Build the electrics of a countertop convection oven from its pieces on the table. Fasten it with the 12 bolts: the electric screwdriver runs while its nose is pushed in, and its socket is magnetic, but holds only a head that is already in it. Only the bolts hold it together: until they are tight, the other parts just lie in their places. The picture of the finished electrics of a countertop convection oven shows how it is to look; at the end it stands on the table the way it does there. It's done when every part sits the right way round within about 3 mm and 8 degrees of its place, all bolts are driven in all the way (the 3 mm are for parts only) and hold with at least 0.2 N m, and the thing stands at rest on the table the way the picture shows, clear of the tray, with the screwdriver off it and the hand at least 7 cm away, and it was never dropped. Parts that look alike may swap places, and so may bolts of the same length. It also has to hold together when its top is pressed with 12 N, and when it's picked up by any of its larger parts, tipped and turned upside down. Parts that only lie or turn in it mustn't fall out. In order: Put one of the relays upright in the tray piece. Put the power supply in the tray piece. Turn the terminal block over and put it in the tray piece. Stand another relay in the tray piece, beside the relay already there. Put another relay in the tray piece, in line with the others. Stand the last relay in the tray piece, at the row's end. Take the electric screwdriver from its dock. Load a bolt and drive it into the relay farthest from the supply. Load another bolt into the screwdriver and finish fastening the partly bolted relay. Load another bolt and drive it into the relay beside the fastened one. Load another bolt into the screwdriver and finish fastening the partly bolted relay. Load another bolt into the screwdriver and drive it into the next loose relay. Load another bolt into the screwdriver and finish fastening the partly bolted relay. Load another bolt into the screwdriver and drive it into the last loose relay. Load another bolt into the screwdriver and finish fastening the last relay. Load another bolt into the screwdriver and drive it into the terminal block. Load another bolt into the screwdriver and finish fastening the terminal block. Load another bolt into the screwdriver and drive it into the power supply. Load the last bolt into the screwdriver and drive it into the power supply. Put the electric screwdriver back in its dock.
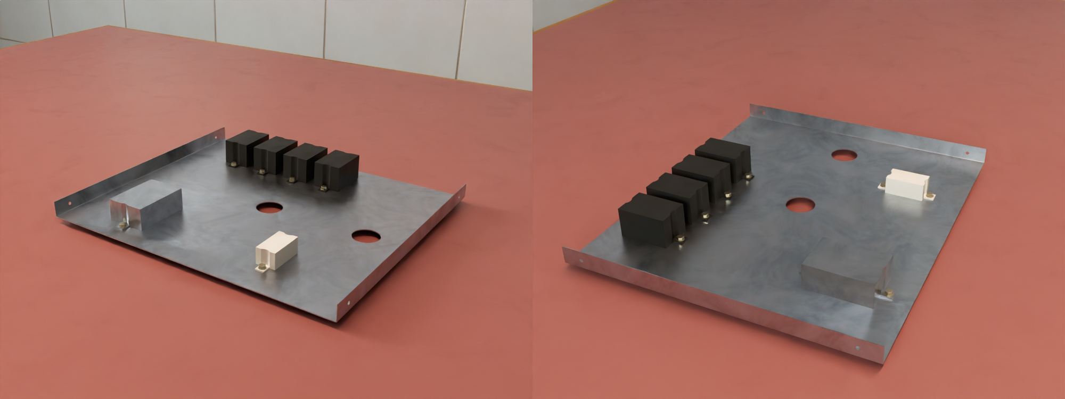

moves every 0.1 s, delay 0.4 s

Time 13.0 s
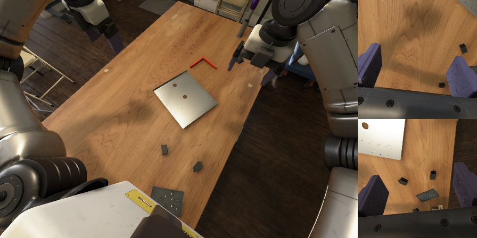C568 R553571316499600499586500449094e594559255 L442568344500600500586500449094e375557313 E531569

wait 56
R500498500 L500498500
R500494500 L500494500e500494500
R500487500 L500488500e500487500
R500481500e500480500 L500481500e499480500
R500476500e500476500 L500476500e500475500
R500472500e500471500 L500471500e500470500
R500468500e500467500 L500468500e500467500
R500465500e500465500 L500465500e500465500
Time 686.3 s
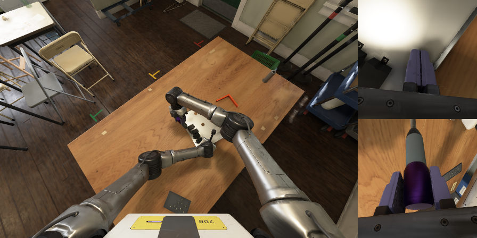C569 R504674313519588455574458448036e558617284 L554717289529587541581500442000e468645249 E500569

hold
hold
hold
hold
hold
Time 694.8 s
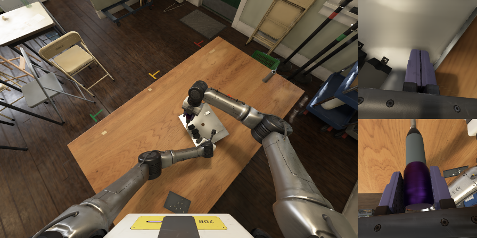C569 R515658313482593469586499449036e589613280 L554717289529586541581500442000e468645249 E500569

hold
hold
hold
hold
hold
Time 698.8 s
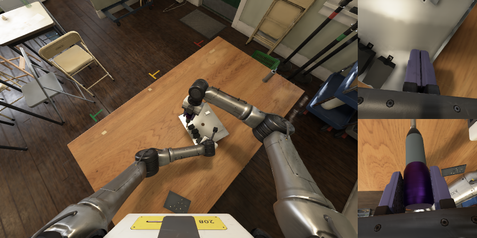C569 R514653311484594469588500453036e590612281 L553706289529587541581500442000e462645252 E500569

R494496484500486499500 L471496478502502499540
R495496485500486500500e496496504 L471497478502502499540e465505494
R495496486500486500500 L471497480502502499540
R495496488500485500500 L470497483501503499540
R494497488500485500500 L470498486501503499538
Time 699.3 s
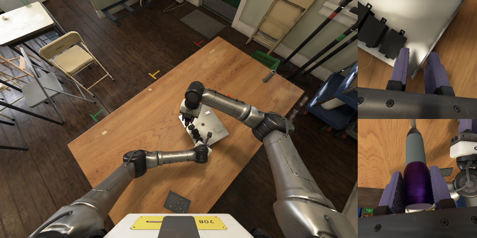C569 R512651304491595469596500473036e589611282 L541703279532585542579500439034e444649249 E500569

R494497487500486500500 L468499490502502498500
R493497487500486500500 L467500494502502498500e464495496
R493497488499486500500 L464501498501503499500
R494496489499485499500e492489508 L462500501501503499500
R495496490499486499500e493483510 L462499501502503498500
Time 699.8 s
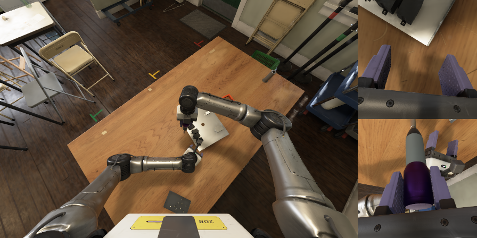C569 R509649297500595468600500501036e586609284 L524701269536583543576500435084e426650245 E500569

R496497491499487500500 L462498501
R497498492498489500500 L464498501501502499500
R497498493499491500500 L469497503501502499500
R497497495499493500500 L476497506502502499500
R498497497499495500500e496493504 L487498510e487490505
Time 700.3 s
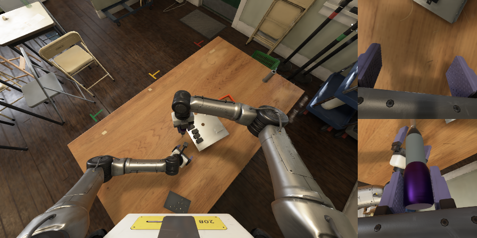C569 R506648291508594467597500524036e581605287 L506701269540581543573500432094e406644244 E500569

R499498498 L497499512501501499500
R500499500500499500500 L506499515
R500499500e500496502 L511500516
L514500516
L514499516
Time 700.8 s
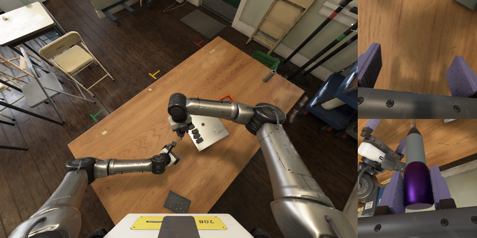C569 R505648288512594467593501537036e579604289 L494700272543579544571500430094e396639244 E500569

L511500515
L509501512
L506501509
L504500506
L502500503
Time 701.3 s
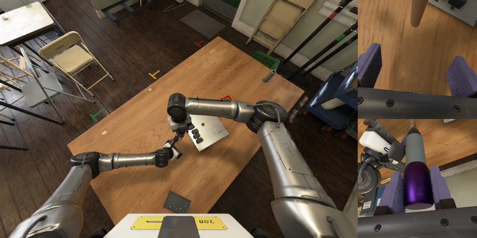C569 R505647288512594467593501537036e579602289 L500699280543579544571500429094e402639249 E500569

hold
hold
hold
hold
hold
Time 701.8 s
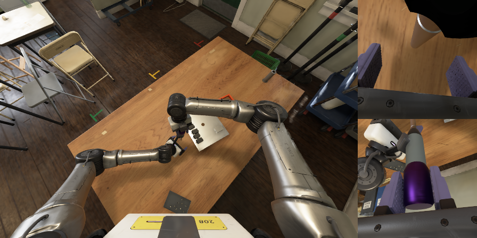C569 R505648288512594467593501537036e579603289 L502700283543579544571500429094e405639251 E500569

hold
hold
hold
hold
hold
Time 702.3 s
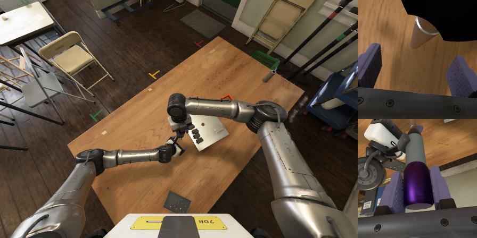C569 R505648288512594467593501537036e579603289 L502700283543579544571500429094e405639251 E500569

hold
hold
hold
hold
hold
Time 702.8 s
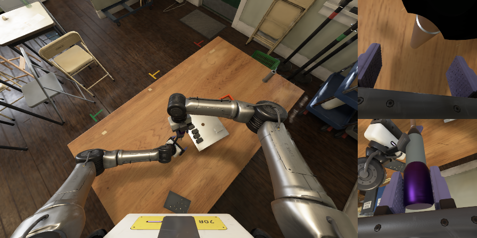C569 R505648288512594467593501537036e579603289 L502700283543579544571500429094e405639251 E500569

hold
hold
hold
hold
hold
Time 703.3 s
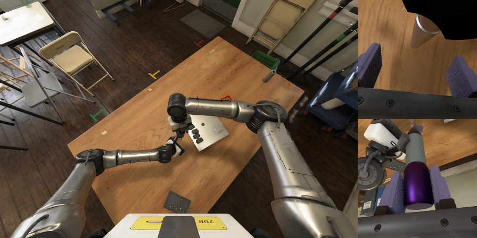C569 R505648288512594467593501537036e579603289 L502700283543579544571500429094e405639251 E500569

hold
hold
hold
hold
hold
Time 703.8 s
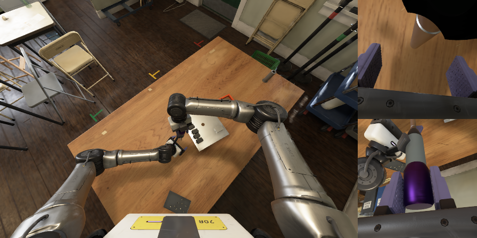C569 R505648288512594467593501537036e579603289 L502700283543579544571500429094e405639251 E500569

hold
hold
hold
hold
hold
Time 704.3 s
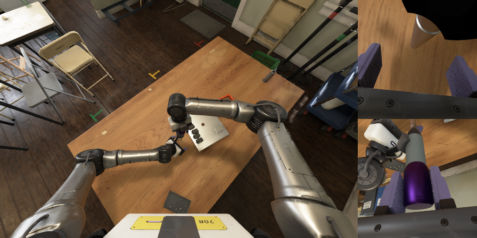C569 R505648288512594467593501537036e579603289 L502700283543579544571500429094e405639251 E500569

hold
hold
hold
hold
hold
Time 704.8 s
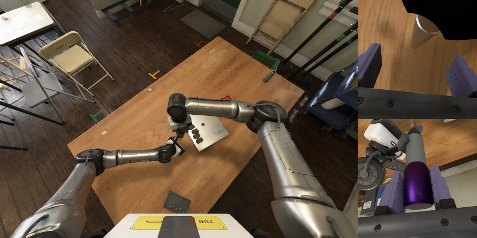C569 R505648288512594467593501537036e579603289 L502700283543579544571500429094e405639251 E500569

hold
hold
hold
hold
hold
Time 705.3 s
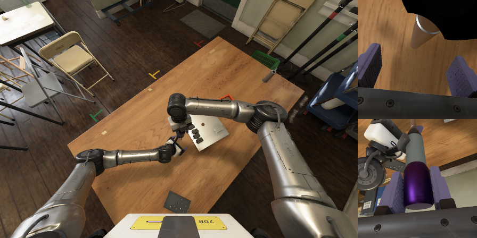C569 R505648288512594467593501537036e579603289 L502700283543579544571500429094e405639251 E500569

hold
hold
hold
hold
hold
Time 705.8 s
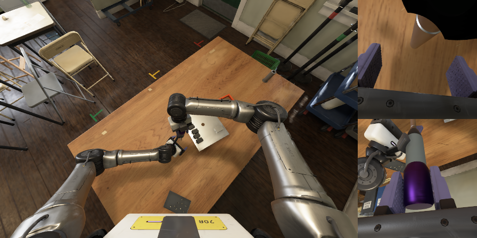C569 R505648288512594467593501537036e579603289 L502700283543579544571500429094e405639251 E500569

hold
hold
hold
hold
hold
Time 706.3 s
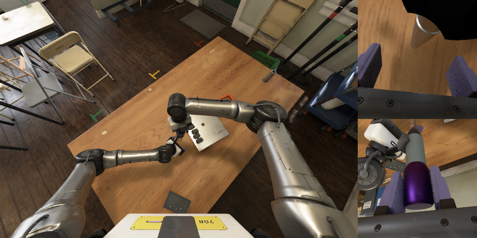C569 R505648288512594467593501537036e579603289 L502700283543579544571500429094e405639251 E500569

hold
hold
hold
hold
R500498500
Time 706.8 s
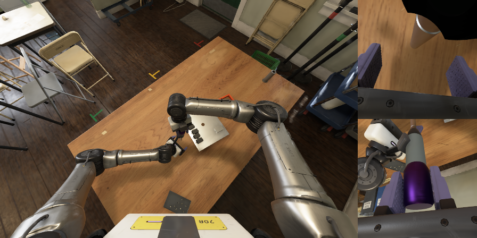C569 R505648288512594467593501537036e579603289 L502700283543579544571500429094e405639251 E500569

R500494500
R500491501
R500489501e500491504
R500489500
Re500491503
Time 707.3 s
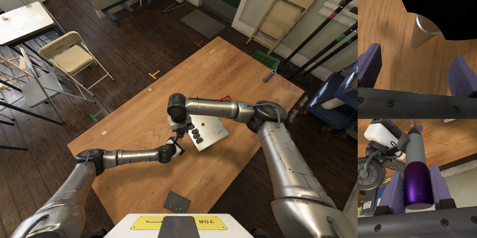C569 R505647288512594467593501537036e579602289 L502700283543579544571500429094e405639251 E500569

hold
hold
hold
hold
hold
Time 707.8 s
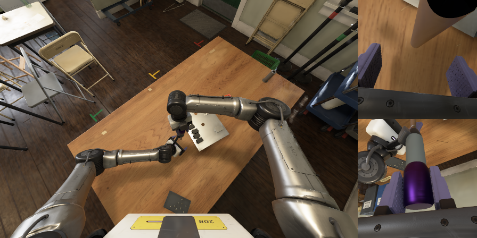C569 R505643288512594467593501537036e579598291 L502699283543579544571500429094e405639251 E500569

hold
hold
hold
hold
hold
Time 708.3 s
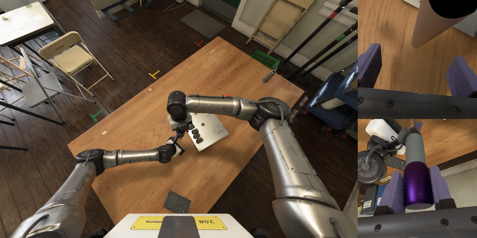C569 R505643288512594467593501537036e579599291 L502700283543579544571500429094e405640251 E500569

hold
hold
hold
hold
hold
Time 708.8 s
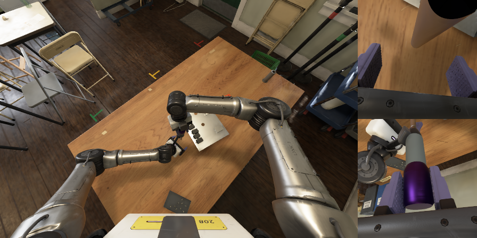C569 R505643288512594467593501537036e579599291 L502700283543579544571500429094e405640251 E500569

hold
hold
hold
hold
hold
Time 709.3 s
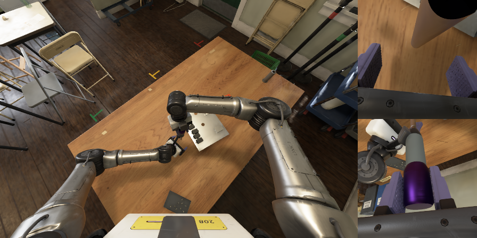C569 R505643288512594467593501537036e579599291 L502700283543579544571500429094e405640251 E500569

hold
hold
hold
hold
hold
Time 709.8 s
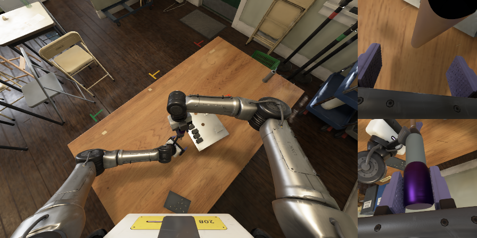C569 R505643288512594467593501537036e579599291 L502700283543579544571500429094e405640251 E500569

hold
hold
hold
hold
hold
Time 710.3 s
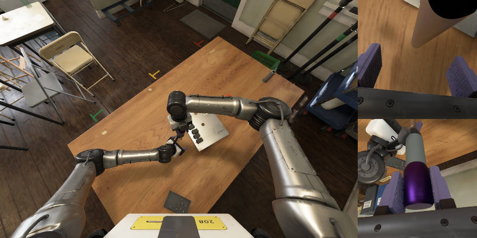C569 R505643288512594467593501537036e579599291 L502700283543579544571500429094e405640251 E500569

hold
hold
hold
hold
hold
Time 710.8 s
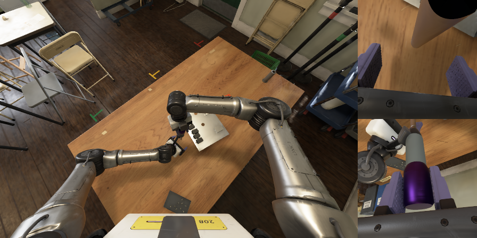C569 R505643288512594467593501537036e579599291 L502700283543579544571500429094e405640251 E500569

hold
hold
hold
hold
hold
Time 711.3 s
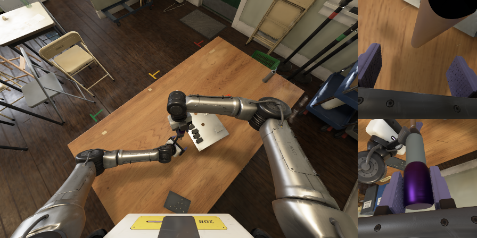C569 R505643288512594467593501537036e579599291 L502700283543579544571500429094e405640251 E500569

hold
hold
hold
hold
hold
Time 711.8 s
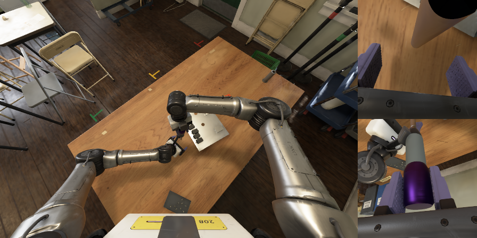C569 R505643288512594467593501537036e579599291 L502700283543579544571500429094e405640251 E500569

hold
hold
hold
hold
hold
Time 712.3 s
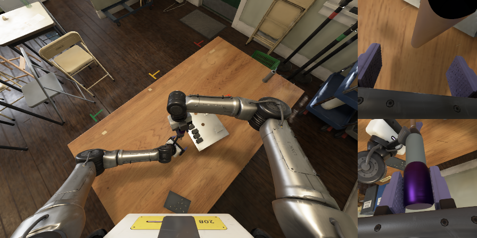C569 R505643288512594467593501537036e579599291 L502700283543579544571500429094e405640251 E500569

hold
hold
hold
hold
hold
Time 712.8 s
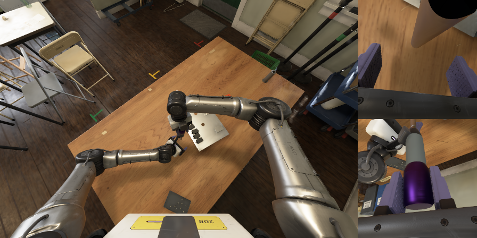C569 R505643288512594467593501537036e579599291 L502700283543579544571500429094e405640251 E500569

hold
hold
hold
L498500498
L494500495
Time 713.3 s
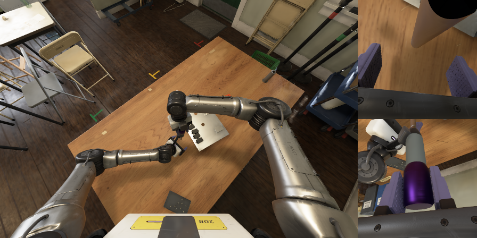C569 R505643288512594467593501537036e579599291 L502700283543579544571500429094e405640251 E500569

L488499490
L484499486499500500500
R499499499 L482499484495498500500
R500499498 L484499485490496500460e486493498
R501500495 L488498492482491500460
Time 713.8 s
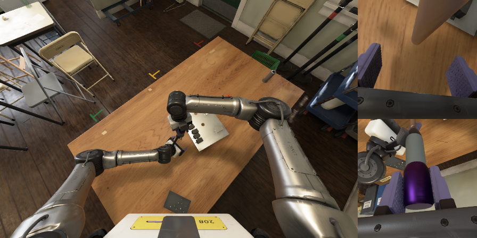C569 R505643288512594467593501537036e579599291 L500700281543579544571500429094e402639249 E500569

R503501493 L492497499473487500460
R503502491 L495497504466483500460
R504502489 L497496507461481500460e507486526
R503502489 L499494508459480500467
R503502490 L501492509459480499500
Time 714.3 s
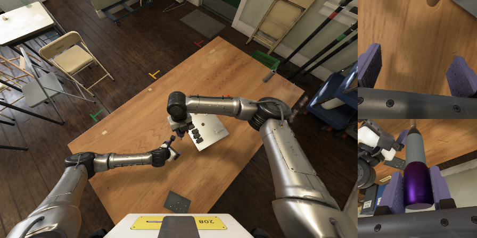C569 R505644286512594467593501537036e580599290 L492699275539588528579484440082e397636250 E500569

R502501493 L502492508459480499500
R502500495 L501492508458480499500
R501499498 L502491508458480498500
L502490508459480497500
L502489508459481495500
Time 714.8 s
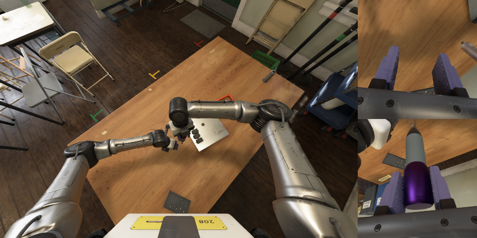C569 R507645281512594467593501537036e582601289 L491696278538590481590459488041e401631260 E500569

L502489510460481494500
L503489512460481493500
L504489512462481491500
L506491508468483491500
L509493503475487493500e512510493
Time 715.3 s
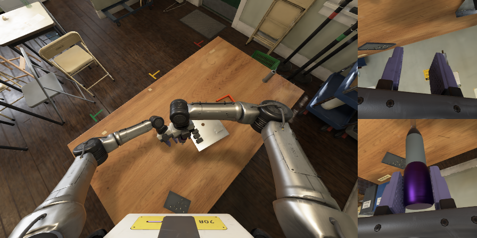C569 R507645280512594467593501537036e582601289 L492691283557556440582469549040e410635260 E500569

L513495498483492495500
L515497494491495497500
L514499492
L509500493
L505500497
